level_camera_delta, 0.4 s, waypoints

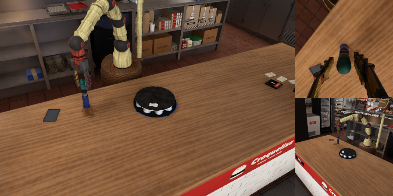R -378 808 1175, -1 100 0, 95 1 -30, 60. Base. Camera 988, 2 61 79, 100 -3 0

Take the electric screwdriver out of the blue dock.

R500500500501501500461 B500500500
